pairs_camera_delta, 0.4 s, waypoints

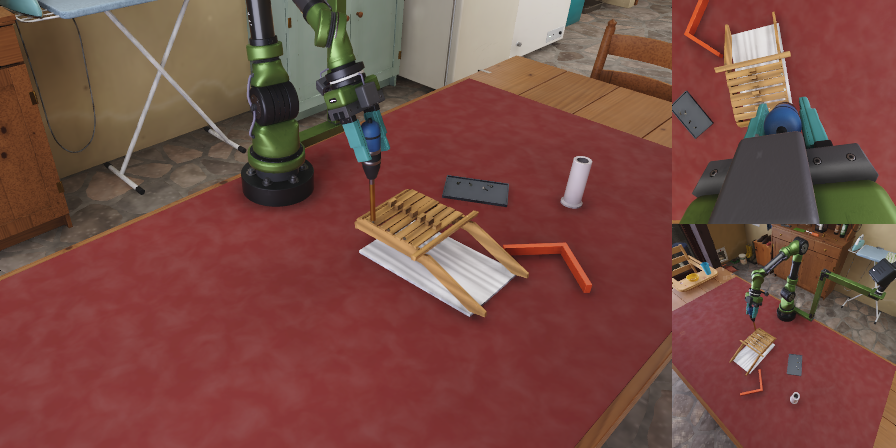R 65 -134 1097, 34 90 26, -70 43 -57, 40. Camera 771, 1 -82 -58

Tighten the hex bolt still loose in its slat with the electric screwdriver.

position x=+11 y=-1 z=-1 rotation rx=+0.0 ry=-2.3 rz=+2.8 grip=-10
